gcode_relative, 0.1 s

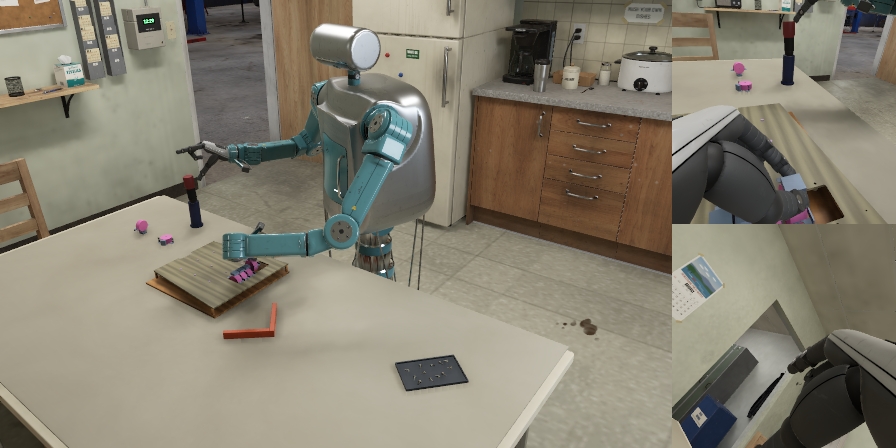R 537 -330 256, 88 0 -48, 48 0 88, 72, tips 15 -13 123, 15 105 124, 6 44 74. L 442 77 80, -57 -38 -72, -53 85 -3, 6, tips 16 -31 124, 16 -60 126, 6 -44 66. Base. Camera 724 1591 899, -31 -85 -43, -93 36 -3

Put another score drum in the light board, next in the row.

T1 G91 G1 X0.0 Y0.0 Z0.0 A0.0 B0.0 C0.0 S72.3
T2 G91 G1 X0.2 Y0.1 Z-2.7 A0.3 B-0.5 C0.0 S0.0
